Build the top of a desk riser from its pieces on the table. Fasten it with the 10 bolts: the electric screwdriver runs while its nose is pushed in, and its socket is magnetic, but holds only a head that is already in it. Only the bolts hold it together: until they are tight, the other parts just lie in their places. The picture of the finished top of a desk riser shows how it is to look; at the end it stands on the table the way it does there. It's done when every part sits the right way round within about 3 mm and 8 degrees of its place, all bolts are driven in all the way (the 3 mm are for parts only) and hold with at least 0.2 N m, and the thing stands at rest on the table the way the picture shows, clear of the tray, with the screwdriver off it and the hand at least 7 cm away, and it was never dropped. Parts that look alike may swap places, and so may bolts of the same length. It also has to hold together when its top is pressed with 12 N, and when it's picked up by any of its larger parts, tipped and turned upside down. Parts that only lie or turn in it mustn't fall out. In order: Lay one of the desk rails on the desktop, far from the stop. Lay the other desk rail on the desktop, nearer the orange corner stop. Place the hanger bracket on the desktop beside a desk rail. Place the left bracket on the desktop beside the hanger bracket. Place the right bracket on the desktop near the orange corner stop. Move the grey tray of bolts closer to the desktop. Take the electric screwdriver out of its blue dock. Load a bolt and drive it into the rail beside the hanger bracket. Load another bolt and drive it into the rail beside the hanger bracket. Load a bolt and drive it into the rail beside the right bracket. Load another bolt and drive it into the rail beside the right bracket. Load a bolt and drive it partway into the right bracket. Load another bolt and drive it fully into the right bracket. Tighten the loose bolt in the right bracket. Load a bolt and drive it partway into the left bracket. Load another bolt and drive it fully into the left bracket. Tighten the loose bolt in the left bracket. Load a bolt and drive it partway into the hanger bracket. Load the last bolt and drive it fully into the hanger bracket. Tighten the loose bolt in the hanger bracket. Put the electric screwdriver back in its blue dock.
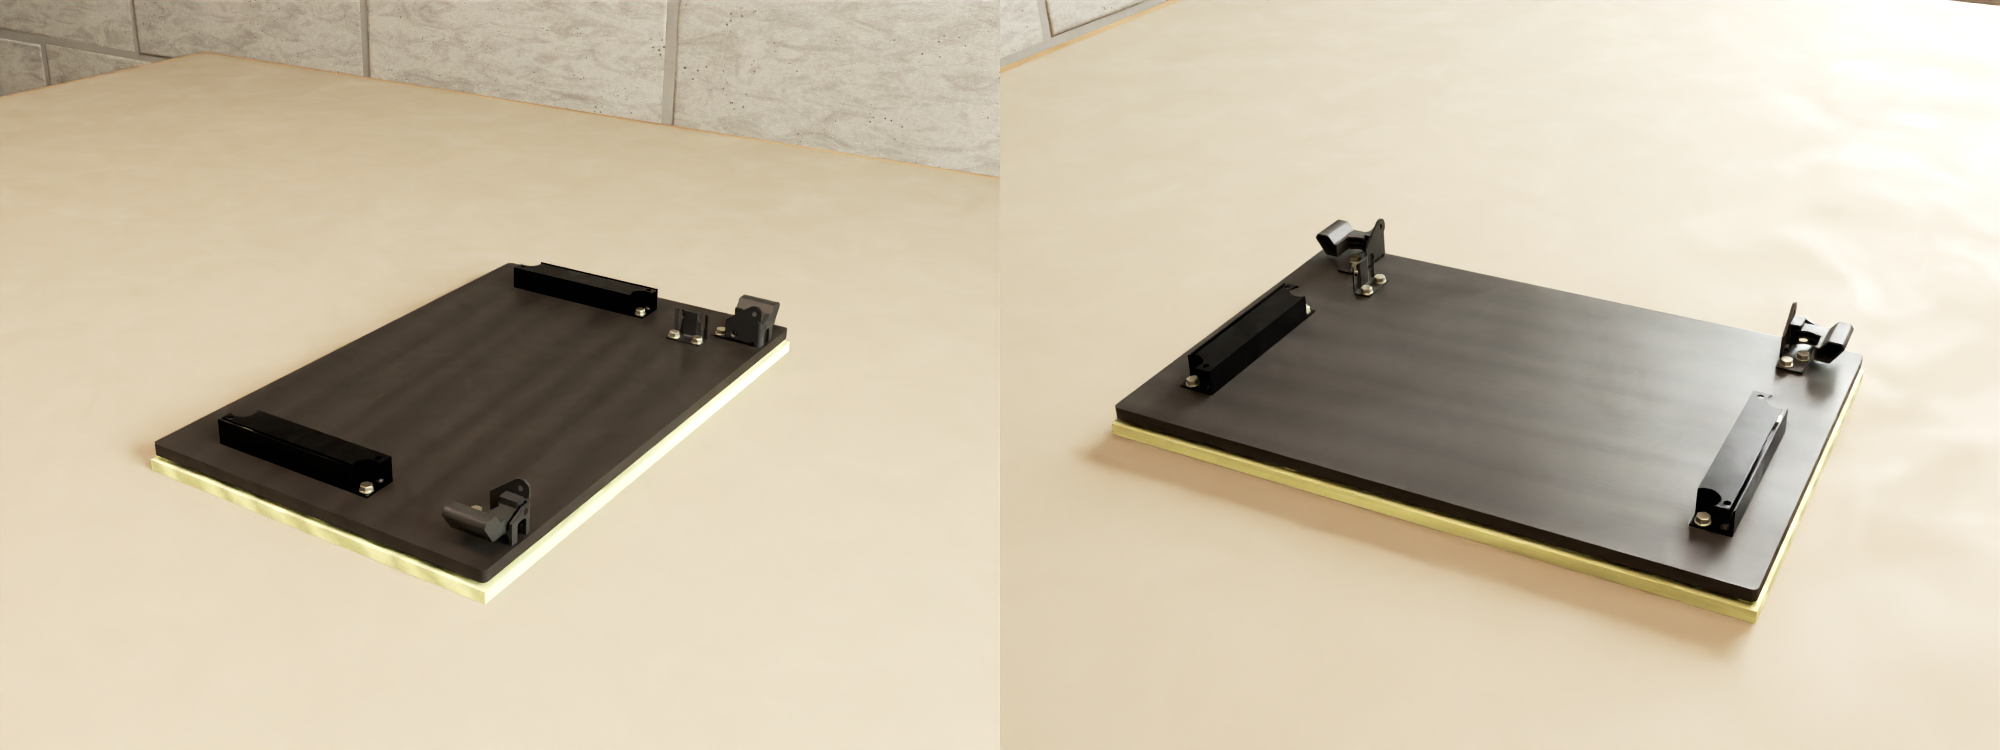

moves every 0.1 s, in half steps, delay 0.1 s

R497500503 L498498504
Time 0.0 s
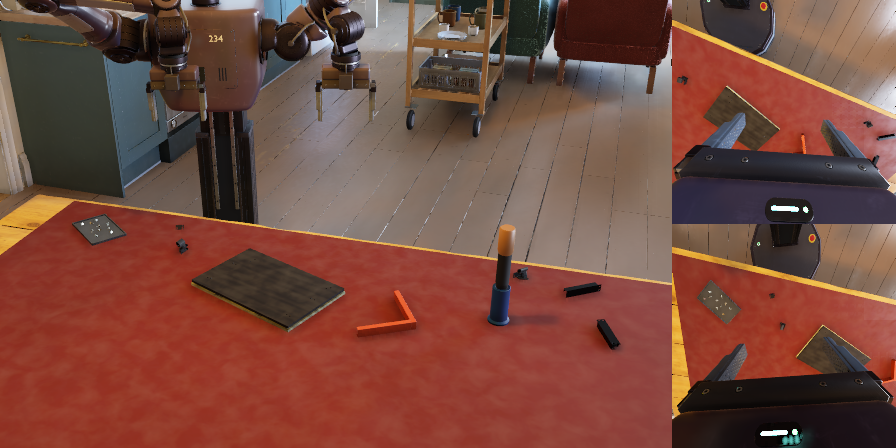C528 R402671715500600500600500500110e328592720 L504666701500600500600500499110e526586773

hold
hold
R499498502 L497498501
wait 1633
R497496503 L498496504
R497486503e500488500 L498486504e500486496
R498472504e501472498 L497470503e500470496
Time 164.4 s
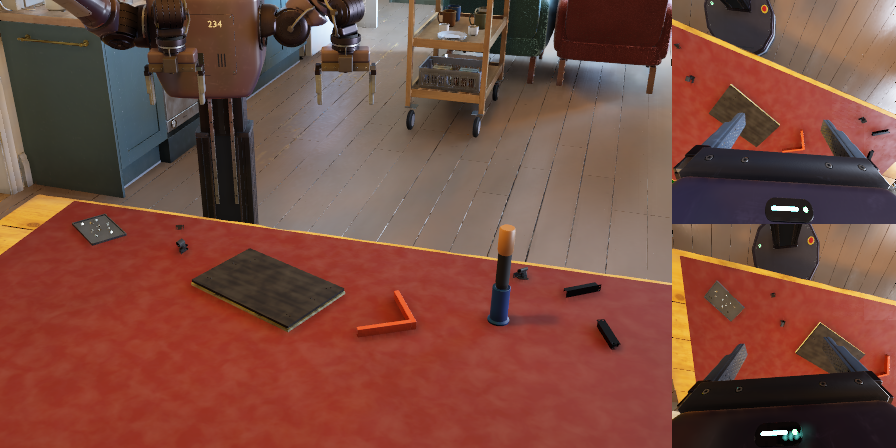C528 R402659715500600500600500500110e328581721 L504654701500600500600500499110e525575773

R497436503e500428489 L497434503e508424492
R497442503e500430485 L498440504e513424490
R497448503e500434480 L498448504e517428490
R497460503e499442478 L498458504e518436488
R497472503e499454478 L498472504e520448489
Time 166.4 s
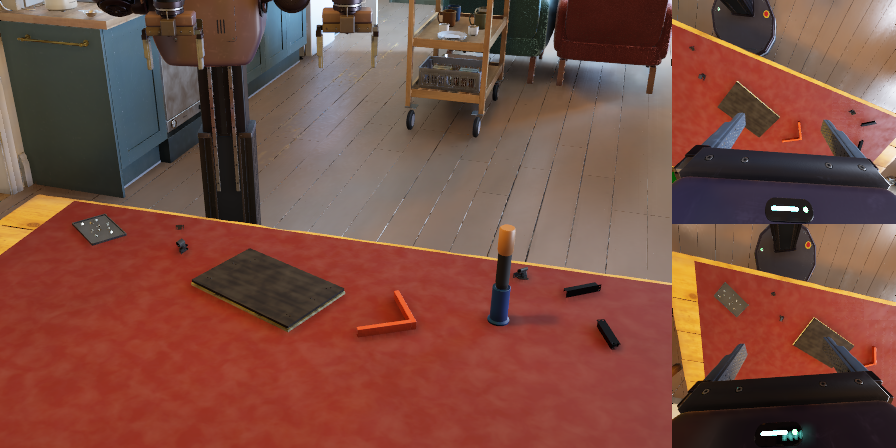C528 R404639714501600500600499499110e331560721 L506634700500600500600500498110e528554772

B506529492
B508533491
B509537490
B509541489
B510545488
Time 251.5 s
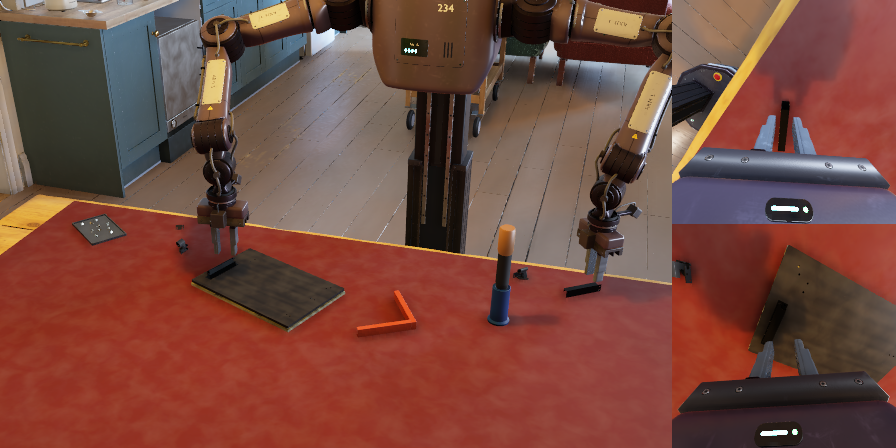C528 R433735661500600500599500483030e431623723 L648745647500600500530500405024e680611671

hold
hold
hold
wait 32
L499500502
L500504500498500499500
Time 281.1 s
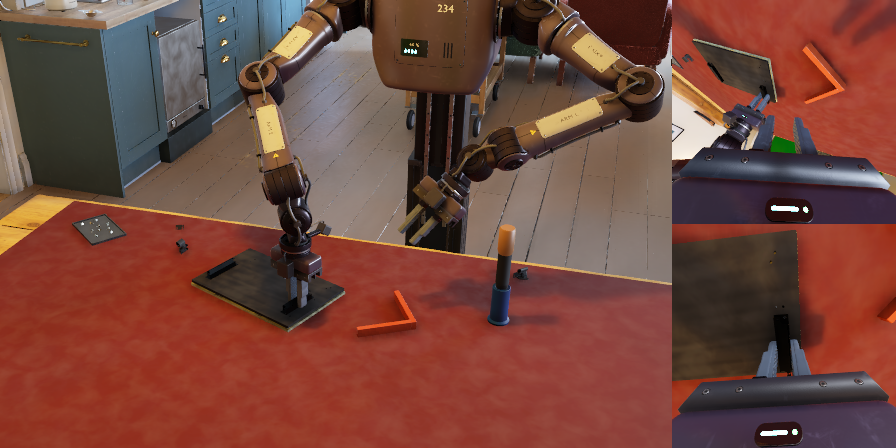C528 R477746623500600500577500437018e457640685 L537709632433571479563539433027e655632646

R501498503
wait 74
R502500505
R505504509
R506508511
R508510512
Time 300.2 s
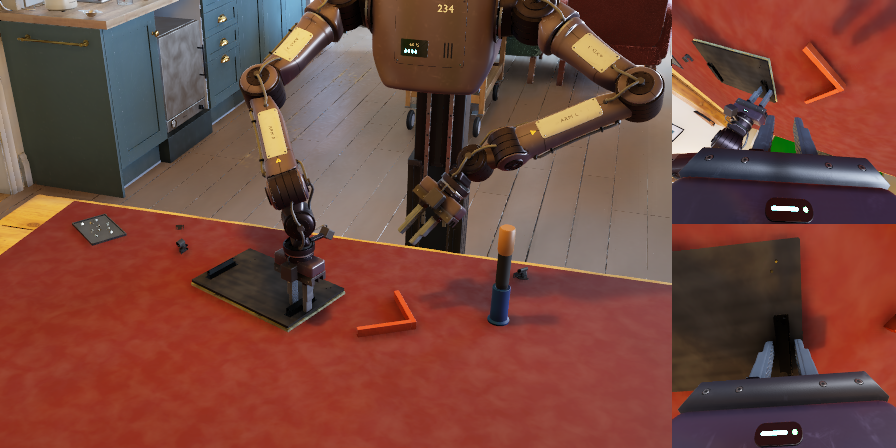C528 R478749625500600500577500437030e457642687 L537709632433571479563539433027e655632646

R500462509500498500500
R503458523500494500503
R507462544500488500500
R509472565500480500500
R511484585500474500500
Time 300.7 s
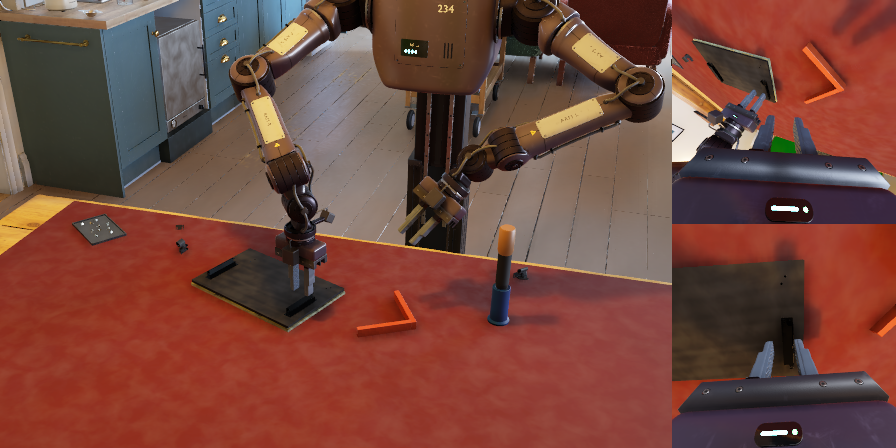C528 R479741630500600499580500441033e450637691 L537709632433571479563539433027e655632646

R514496600501472498500
R514500604501470498500e464488552
R514500604502468501500
R514498604500468500500
R513500606500470500500
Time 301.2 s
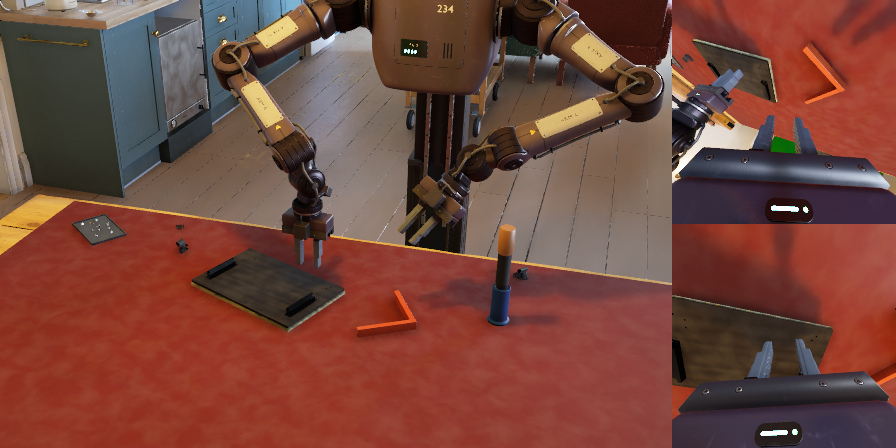C528 R483739656500600499594500465033e440634706 L536709633433571479563539433027e655633646

R514500604500470500500
R516498605500468500500
R516498605500468500500e483482549
R516498599502472501500
R515498585500474500500
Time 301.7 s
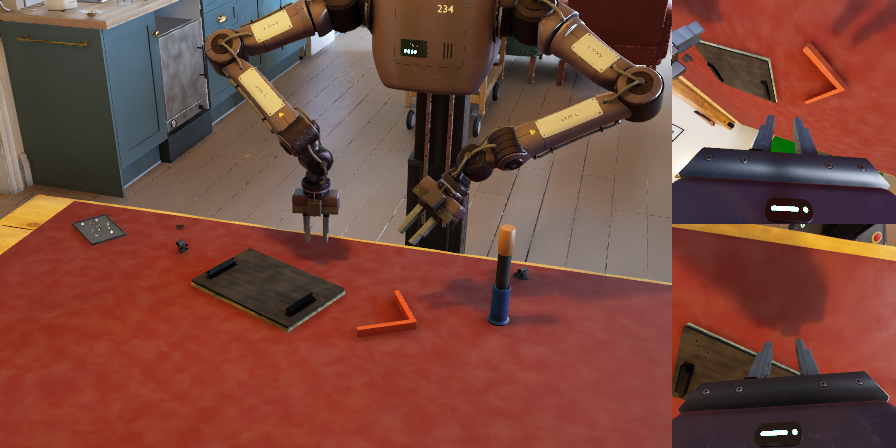C528 R487739688500600499600500497033e433629725 L536709633433571479563539433027e655633645

R512498568501480498500
R506498546501488498500
R505500524500492500500
R502500510
hold
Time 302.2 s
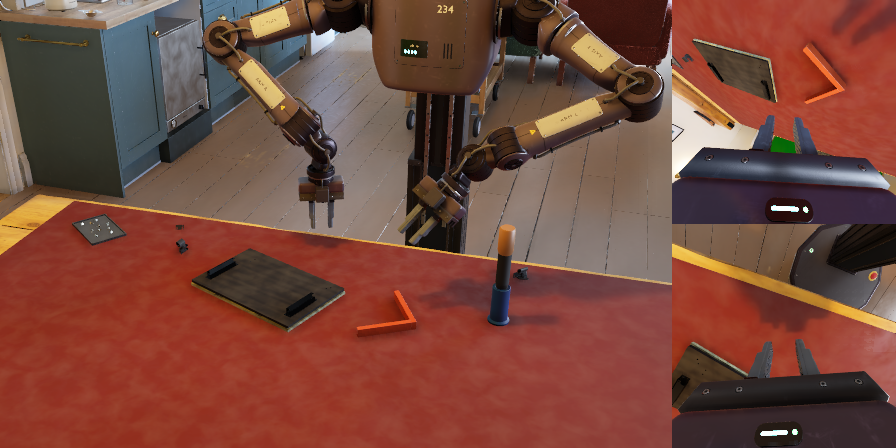C528 R489738701500600500599500511033e432627731 L536709633433571479563539433027e655633645

hold
hold
hold
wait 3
B500498500
B500492500
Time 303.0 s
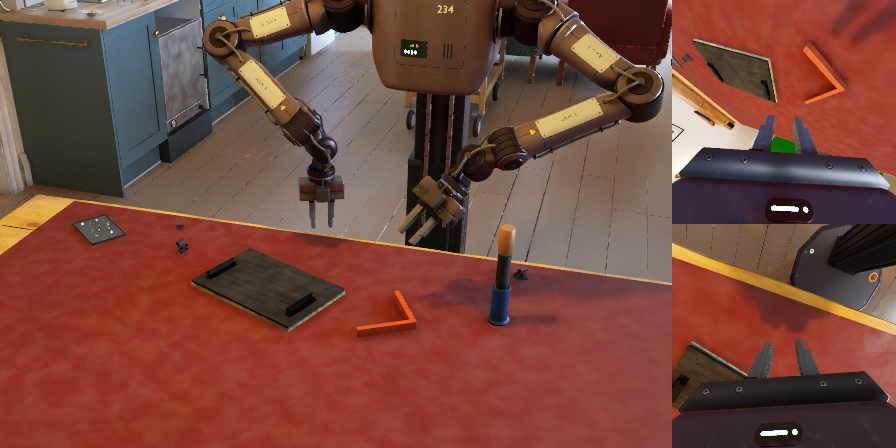C528 R489738701500600500599500511033e432627732 L536709632433571479563539433027e655633645

B500483500
B500475500
B500467500
B500460500
B500454500
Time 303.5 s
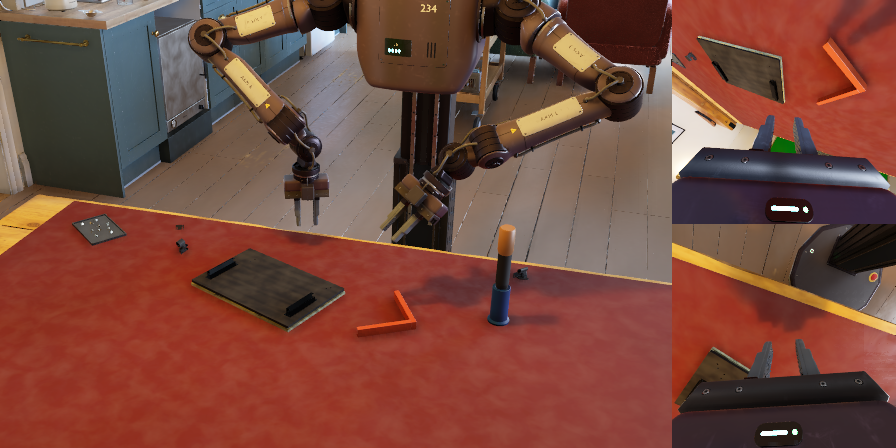C528 R477738705500600500599500511033e422627735 L525709636432571479563539433027e645633648

B500449500
B500445500
B499442500
B499439500
B500438500
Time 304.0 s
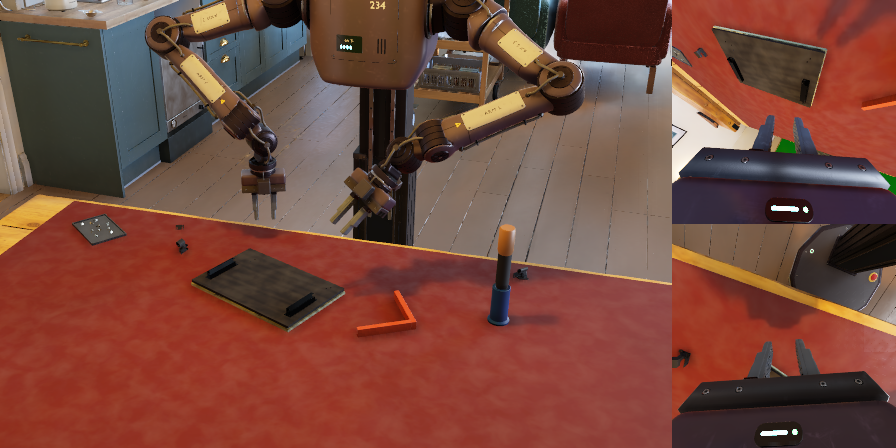C528 R446738715500600500599500511033e388627746 L493709646433571479563539433027e611633660

B500438500
B500440500
B500442500
B500445500
B500449500
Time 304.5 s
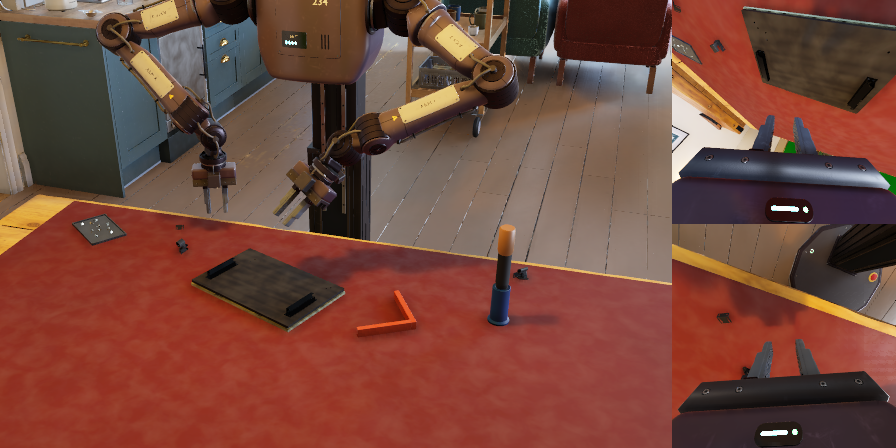C528 R417738724500600500599500511033e362627754 L464709655433571479563539433027e586633667

B500455500
B499461500
B499468500
B500475500
B500484500
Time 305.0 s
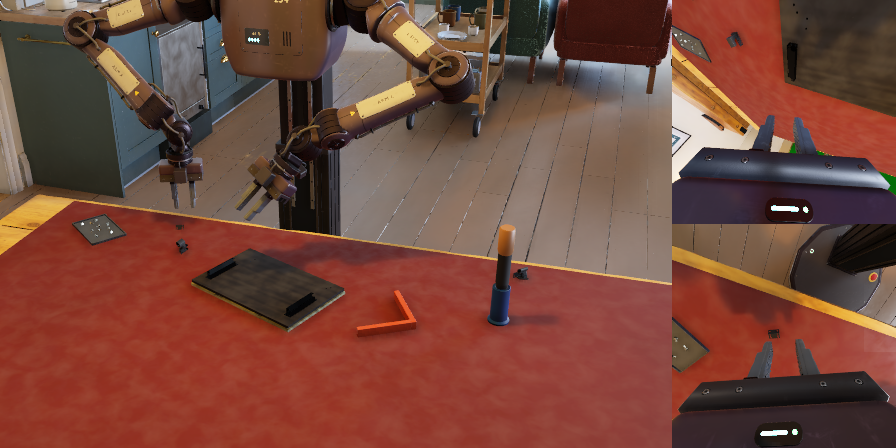C528 R396738731500600500599500511033e339627761 L443709662433571479563539433027e563633675

L504500500500500500500 B500492500
hold
hold
hold
hold
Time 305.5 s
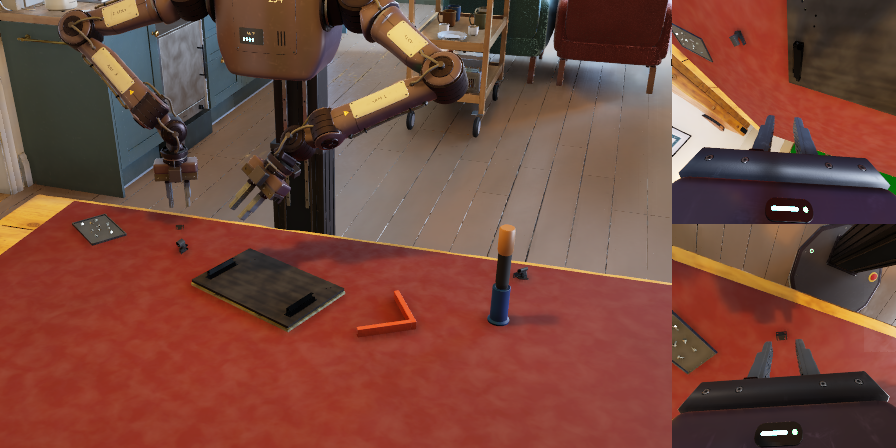C528 R393738731500600500599500511033e335627762 L440709663433571479563539433027e559633676

hold
L499498502
hold
hold
hold
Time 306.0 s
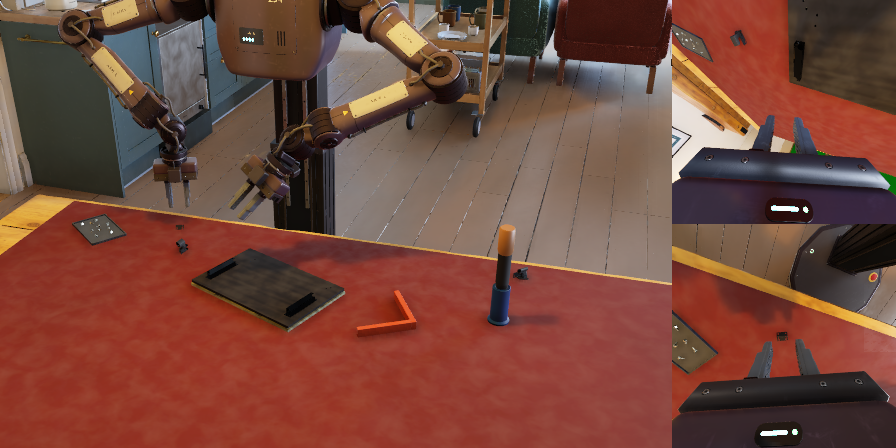C528 R393738732500600500599500511033e335627762 L440709663433571479563539433027e559633676

hold
hold
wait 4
R501502503
R499508502
R497518501
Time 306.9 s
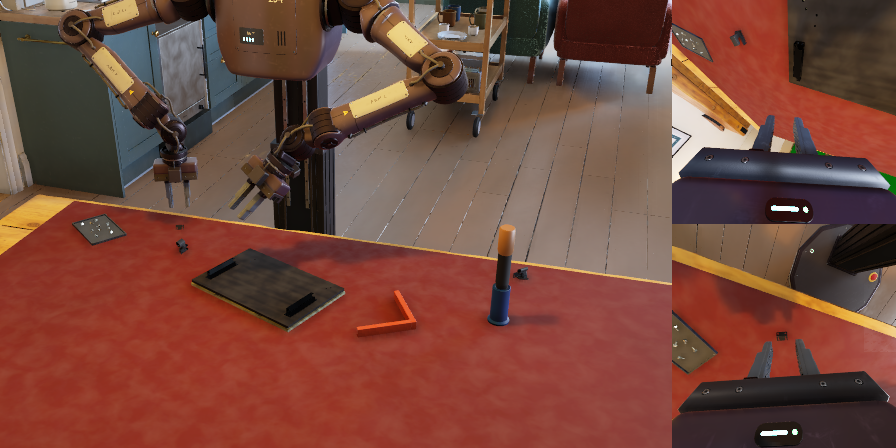C528 R393738732500600500599500511033e335627762 L440709663433571479563539433027e559633676

R497528501
R497532501
R497534501
R501530503
R503520503
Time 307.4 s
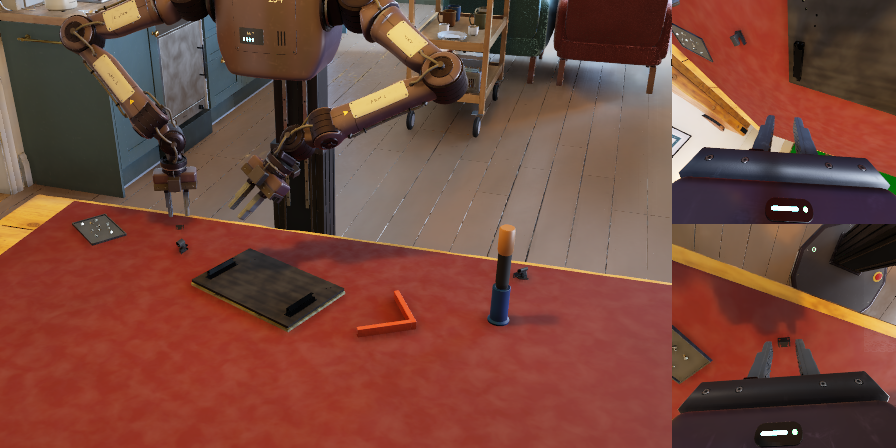C528 R392747732500600500599500511033e337631760 L440709663433571479563539433027e559633676

R502510501
hold
hold
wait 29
R499500502
R499504502
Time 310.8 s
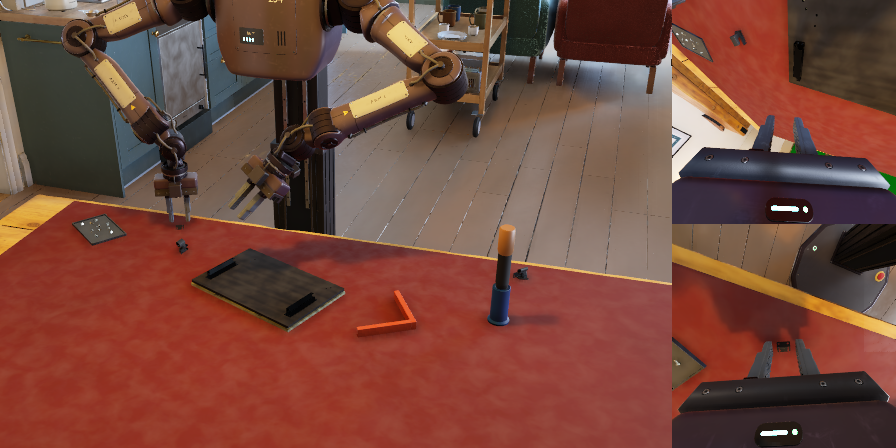C528 R392749732500600500599500511033e337632760 L440709663433571479563539433027e559633676

R499510502
R502514501
R501514503
R499512502
R500508500
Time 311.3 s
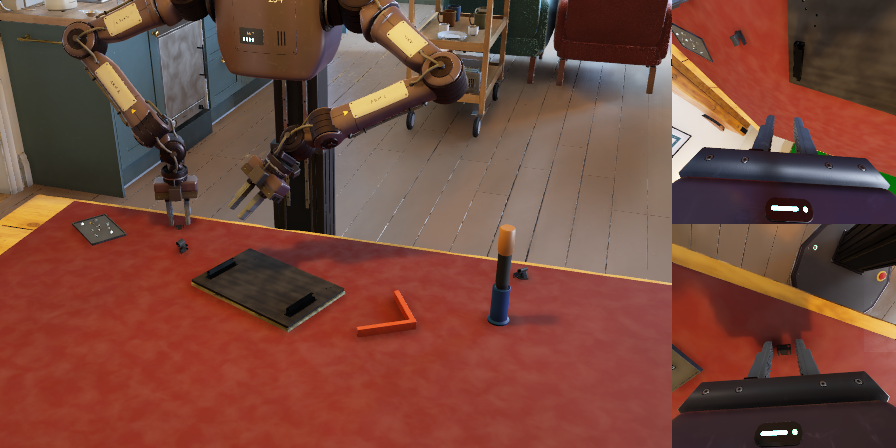C528 R392752732500600500599500511033e338634759 L440709663433571479563539433027e559633676

R502504501
R501502503
hold
hold
R500500500500500500468
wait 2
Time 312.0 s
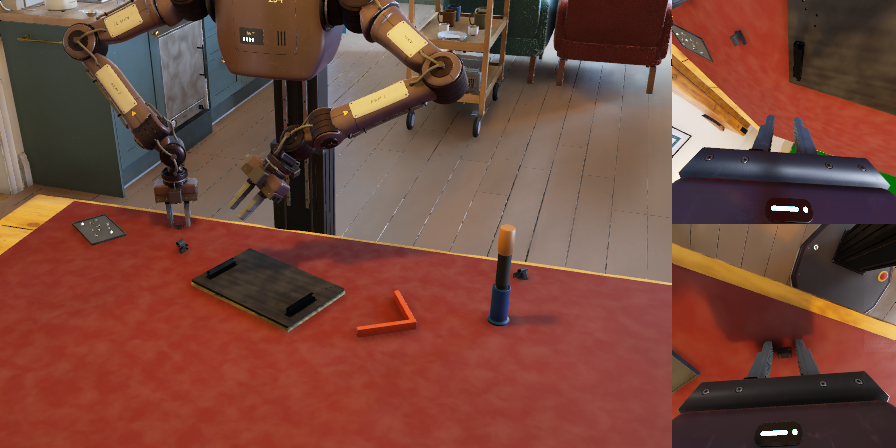C528 R392754732500600500599500511033e338634759 L440709663433571479563539433027e559633676

hold
hold
hold
hold
hold
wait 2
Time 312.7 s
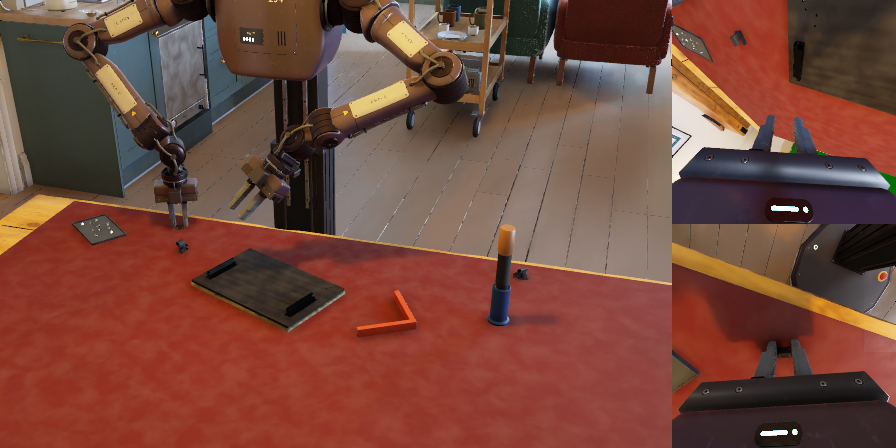C528 R392754732500600500599500511021e338634759 L440709663433571479563539433027e559633676

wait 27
R501498503 L502498501500500500483
R501492503 L501498498506500502500
R501484503 L502498496514500504500
R503472499 L505498489526502505500
R507460494499498497500 L507496483537502505500
R513454480498494490500 L510494478549504504500
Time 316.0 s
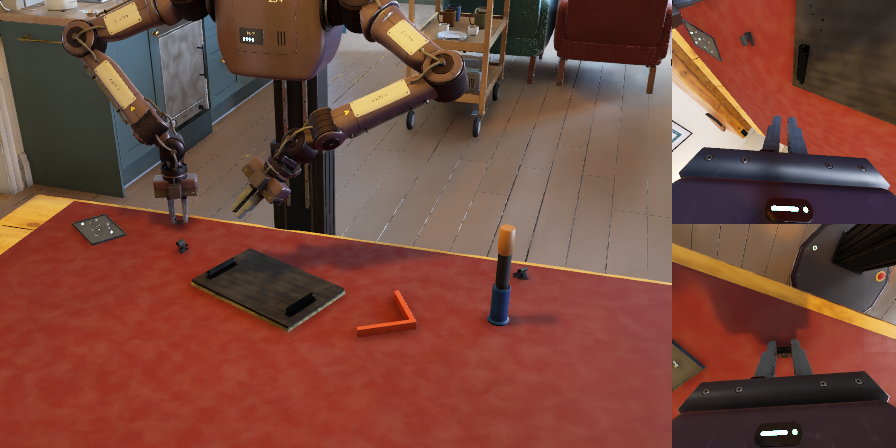C528 R392749731500600500599500511021e337633760 L440709661431571490561550439009e559632676

R524452465494490484500 L511494474558504503500
R537458444491486476500e494478493 L512492472561504500500
R548464429488482468500 L512490472562506498500
R553468418485480463500 L512490472561506496500
R554470415482480462500 L511490474560506491500
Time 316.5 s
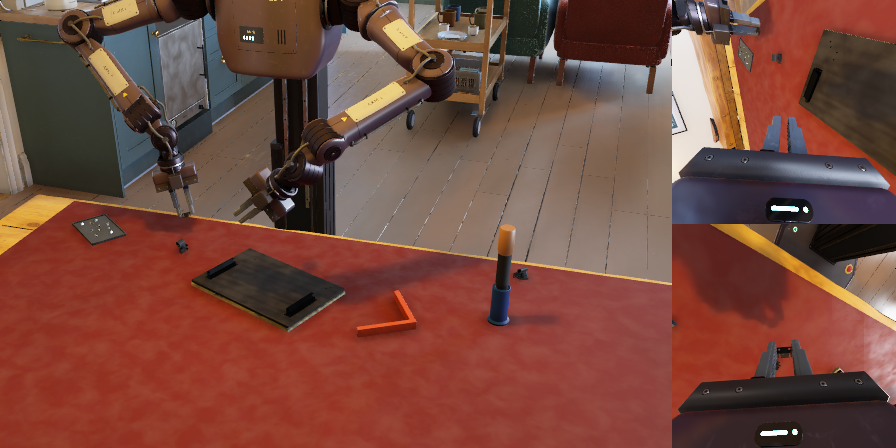C528 R401738717522597493595481525021e335627760 L444707653431565531559576472009e552629670

R557470414479480463500 L509490480555508489500
R557468414476480464500 L504492486549508488500
R554468415476482464500 L494500498537506490500
R554468415476482464500e509516458 L487508510525504493500e427498482
R554466415474482465500 L482514521512504497500
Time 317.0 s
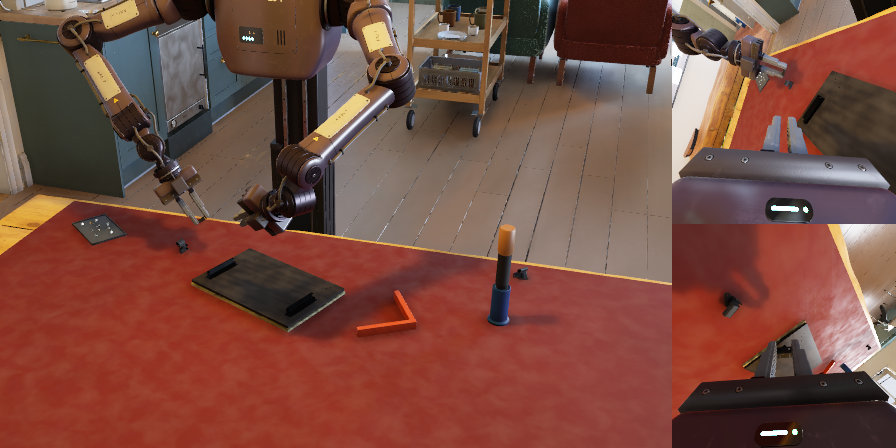C528 R416729692556581482577457548021e337629754 L444706649439551561566575504009e529629661

R553464414473484467500 L483516523
R553466418473486467500 L486514522500500500500
R552468420471488466500 L491508516
R545468426473490471500 L496504509
R538472438478492475500
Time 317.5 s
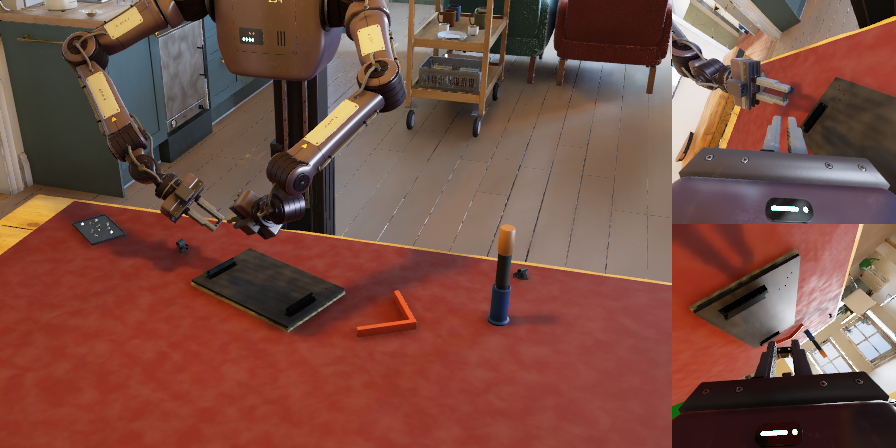C528 R430720669581552474553452570021e342637742 L440710653440549564567574506009e524631660

R528480455484496482500
R516488474490498489500
R507492488493498495500
hold
hold
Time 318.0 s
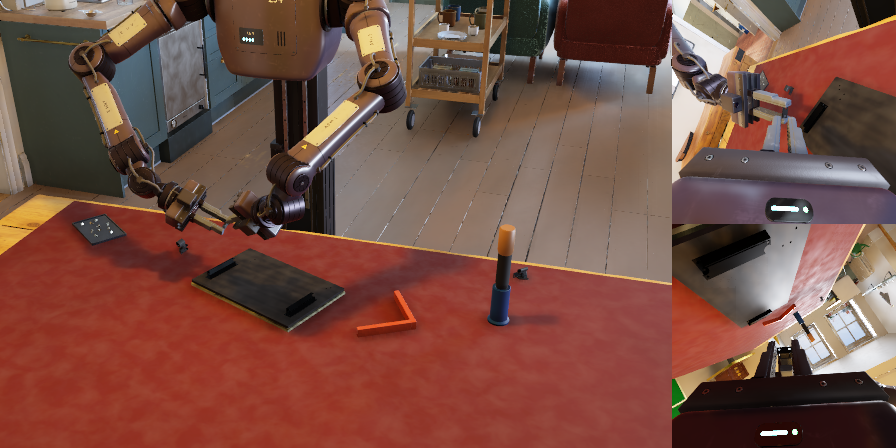C528 R435716659588539473544455577021e347642736 L439710653440549563567574505009e524632660

R501500503500502500500
R501500503
R501498503500500500500
hold
hold
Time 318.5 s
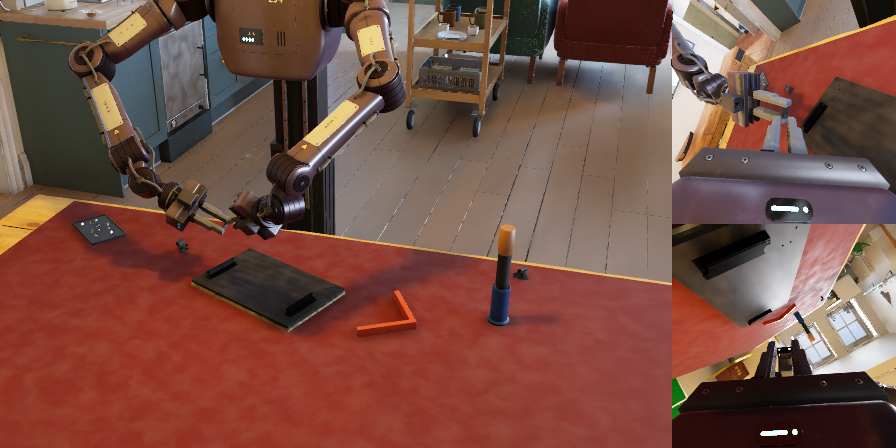C528 R435716660588539472545454577021e347642737 L439710653440549563567574505009e524632660

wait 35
L498500506
L494502508
L490504513
L487506516
L486508518
